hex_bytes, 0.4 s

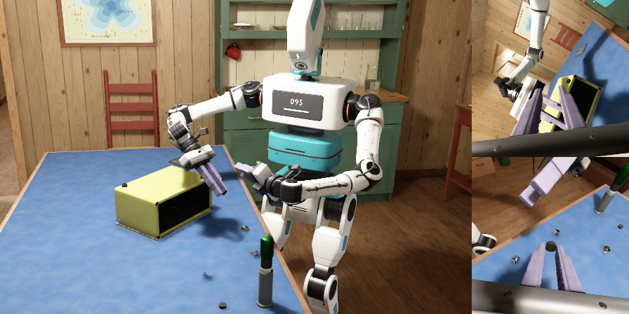R -43 646 1516, 58 70 -41, -58 1 -81, 20. L 27 570 1511, -55 6 84, 52 81 28, 31. Base. Camera 829, 0 33 95, 100 -1 0

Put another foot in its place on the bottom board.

9A45F35C6A4AC30BC9E3781E7C893E9318C891EC15800800800
